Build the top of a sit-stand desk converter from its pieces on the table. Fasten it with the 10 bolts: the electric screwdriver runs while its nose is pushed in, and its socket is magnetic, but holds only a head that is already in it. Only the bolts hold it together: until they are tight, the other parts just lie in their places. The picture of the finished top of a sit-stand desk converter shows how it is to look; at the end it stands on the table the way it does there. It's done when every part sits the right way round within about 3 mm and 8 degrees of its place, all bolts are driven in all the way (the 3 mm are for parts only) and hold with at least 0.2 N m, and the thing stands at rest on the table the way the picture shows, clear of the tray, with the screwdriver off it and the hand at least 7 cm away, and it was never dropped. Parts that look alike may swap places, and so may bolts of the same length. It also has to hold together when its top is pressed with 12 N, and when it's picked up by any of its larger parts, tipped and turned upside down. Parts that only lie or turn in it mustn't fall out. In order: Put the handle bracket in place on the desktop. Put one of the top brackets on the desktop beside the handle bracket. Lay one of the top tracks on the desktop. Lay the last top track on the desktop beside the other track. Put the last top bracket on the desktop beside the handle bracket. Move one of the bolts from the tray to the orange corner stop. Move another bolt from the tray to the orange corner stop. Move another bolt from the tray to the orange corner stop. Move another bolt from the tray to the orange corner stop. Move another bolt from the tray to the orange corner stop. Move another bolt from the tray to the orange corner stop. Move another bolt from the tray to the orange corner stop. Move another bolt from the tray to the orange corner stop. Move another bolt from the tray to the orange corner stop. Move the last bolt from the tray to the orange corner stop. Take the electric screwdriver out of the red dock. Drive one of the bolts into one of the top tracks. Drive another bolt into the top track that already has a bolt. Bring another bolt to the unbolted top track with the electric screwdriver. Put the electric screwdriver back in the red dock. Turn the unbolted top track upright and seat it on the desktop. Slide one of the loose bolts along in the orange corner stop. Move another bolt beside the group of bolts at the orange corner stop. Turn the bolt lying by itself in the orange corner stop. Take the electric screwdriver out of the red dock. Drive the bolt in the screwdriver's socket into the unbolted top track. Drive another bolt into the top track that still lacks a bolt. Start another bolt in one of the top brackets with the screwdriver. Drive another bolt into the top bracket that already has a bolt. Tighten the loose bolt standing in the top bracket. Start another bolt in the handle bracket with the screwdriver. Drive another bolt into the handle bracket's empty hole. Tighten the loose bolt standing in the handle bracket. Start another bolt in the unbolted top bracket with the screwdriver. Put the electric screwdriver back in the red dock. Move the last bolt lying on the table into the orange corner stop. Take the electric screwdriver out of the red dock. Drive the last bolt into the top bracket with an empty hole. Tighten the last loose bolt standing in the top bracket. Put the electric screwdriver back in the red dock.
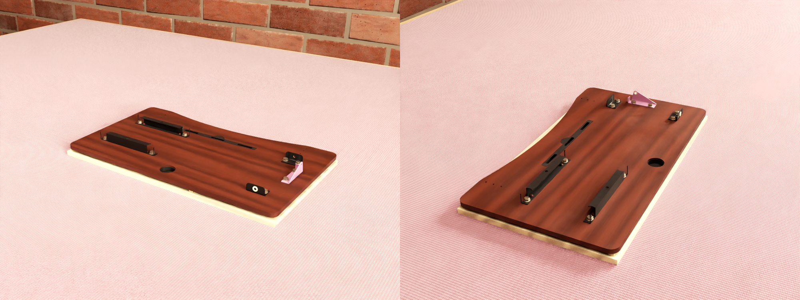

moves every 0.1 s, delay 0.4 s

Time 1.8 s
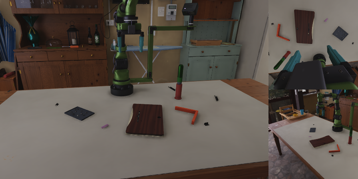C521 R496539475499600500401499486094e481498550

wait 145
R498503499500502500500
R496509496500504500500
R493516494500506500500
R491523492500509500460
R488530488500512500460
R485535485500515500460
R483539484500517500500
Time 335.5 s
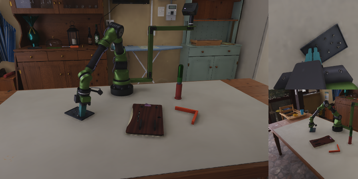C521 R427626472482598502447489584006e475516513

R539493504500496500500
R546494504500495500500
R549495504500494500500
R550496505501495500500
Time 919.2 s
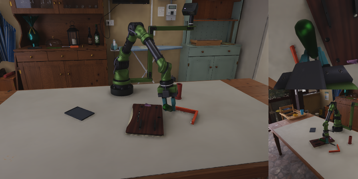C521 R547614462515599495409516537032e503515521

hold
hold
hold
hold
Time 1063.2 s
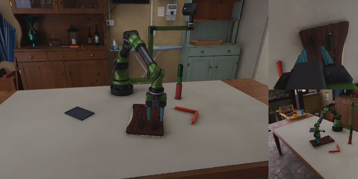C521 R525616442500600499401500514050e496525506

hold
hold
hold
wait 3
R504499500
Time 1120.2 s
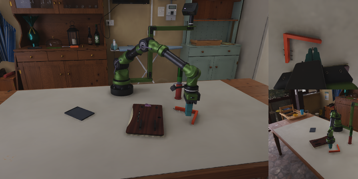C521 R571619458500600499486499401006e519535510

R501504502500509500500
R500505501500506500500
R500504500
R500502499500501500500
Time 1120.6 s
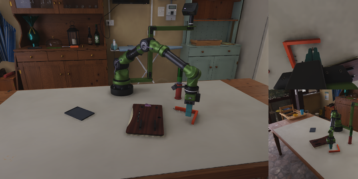C521 R571621459500600499461499408006e520535511

hold
R500499500
hold
hold
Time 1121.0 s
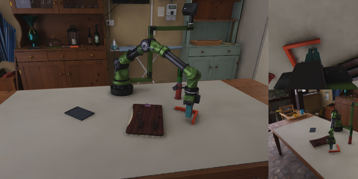C521 R572623460500600499452499412006e521536512

hold
hold
hold
hold
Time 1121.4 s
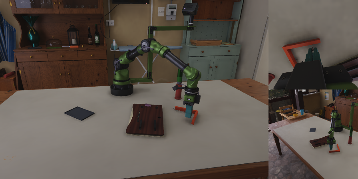C521 R572622460500600499452499413006e521536512

hold
hold
hold
hold
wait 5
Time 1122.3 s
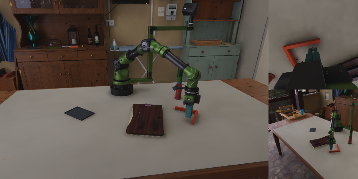C521 R572622460500600499452499412006e521536512

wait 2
R500501500
R502506500
R503510500
R503511500
R503510500
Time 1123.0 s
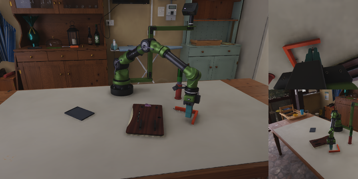C521 R572622460500600499452499412006e521536512

R502508500
R501505499
hold
R500501500500500500504
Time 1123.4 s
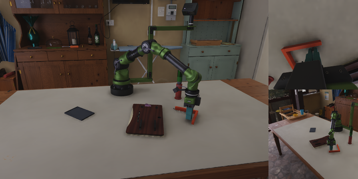C521 R573626459500600499452499413006e522538511

R500500500
hold
hold
hold
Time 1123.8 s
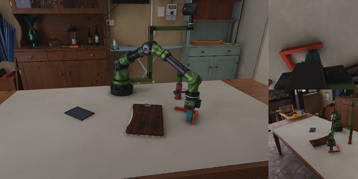C521 R573628459500600499452499413006e523540510

hold
hold
R500497500
R500494500
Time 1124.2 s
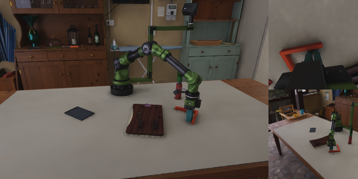C521 R573628459500600499452499413010e523540510

R500493500
R500495500
R500497500
hold
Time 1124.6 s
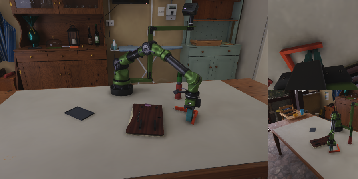C521 R573628459500600499452499413010e523540510

hold
hold
hold
hold
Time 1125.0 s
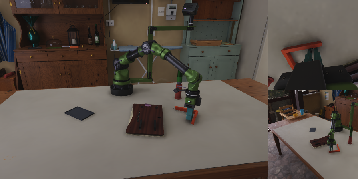C521 R573626459500600499452499413010e523539511

hold
hold
hold
hold
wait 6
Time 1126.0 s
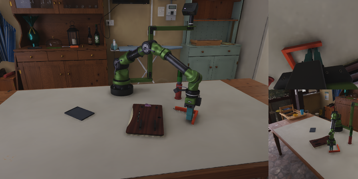C521 R573626459500600499452499413010e523539511

hold
hold
hold
hold
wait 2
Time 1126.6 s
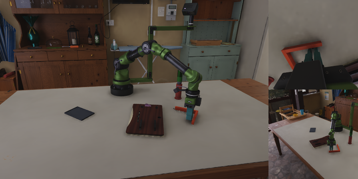C521 R573626459500600499452499413010e523539511

hold
hold
hold
hold
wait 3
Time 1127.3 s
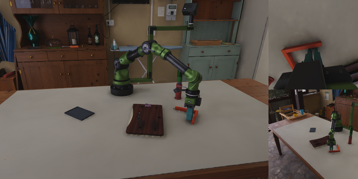C521 R573626459500600499452499413010e523539511

hold
hold
hold
hold
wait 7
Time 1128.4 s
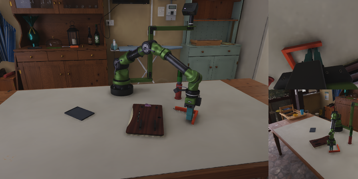C521 R573626459500600499452499413010e523539511

hold
hold
hold
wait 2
R500498500
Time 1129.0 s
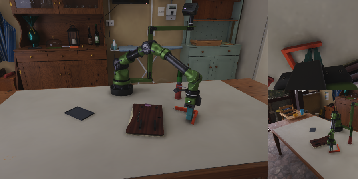C521 R573626459500600499452499413010e523539511

R500492500
R500486502500499500500
R498482507500496500500
R496480515500492500540
R495477522500487499540
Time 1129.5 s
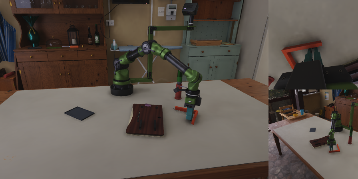C521 R573625459500600499452499413010e523539511

R494477528500484499540
R493478530500483499540
R494480531500482498537
R494481531500482497500
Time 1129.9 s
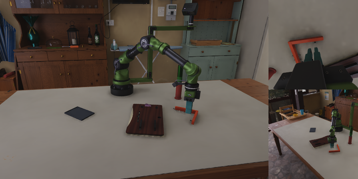C521 R572617464500600499460499409010e520532514

R494482531500483495500
R494484530500484493500
R494485528501484492500
R495487528502485490500
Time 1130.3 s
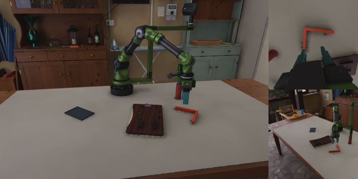C521 R570607477504600499485499401059e513519522

R497488528502486489500
R498489526503487488500
R498489524504488487500
R498490522504489487500
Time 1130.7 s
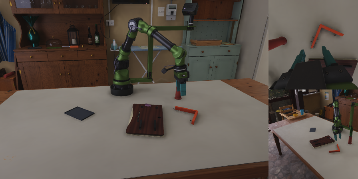C521 R568600490515599501510499401060e503509529

R499490521505489487500
R499491520506489486500
R499492519507490486500
R499492519507491486500
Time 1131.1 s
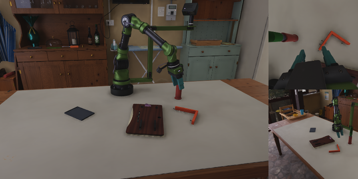C521 R567595502533594509529499404060e493504535

R499492518508491485500
R499493517508492485500
R498494517509492486500
R498495516509492487500
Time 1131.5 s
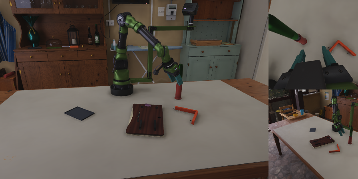C521 R566591510549584523543500410060e487502537

R499495515509493487500
R499496512508494489500
R499497509506496491500
R499498506505497494500
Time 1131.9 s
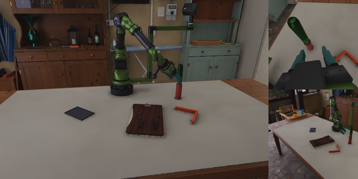C521 R566588518562568539554499416060e482502535

R499499504503498497500
hold
hold
hold
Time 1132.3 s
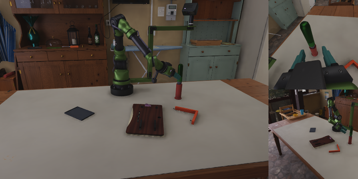C521 R565587523568553551560499420060e478505528

hold
hold
hold
hold
hold
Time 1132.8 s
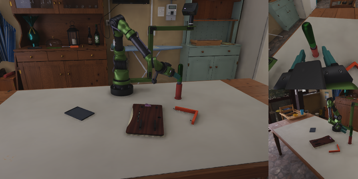C521 R565587524568551552561499421060e477506526

hold
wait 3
R501500501
R503502503
R506505506
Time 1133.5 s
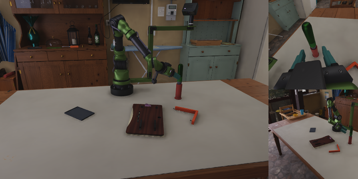C521 R565587524568551552561499421060e477506526

R510508510501500499500
R513511513
R514511513500500500500
R513510512
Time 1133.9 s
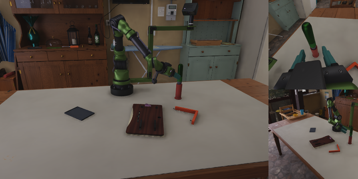C521 R566587524568551552561499421060e477506526

R512510511
R512509510
R510507508
R507505506
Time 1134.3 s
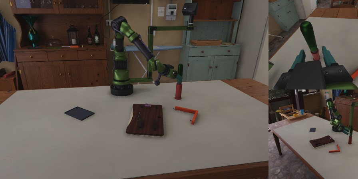C521 R571591529568550553561500421060e480509522

R504503503
R502501501500500500460
R500500500500500500460
R500500500500500500460
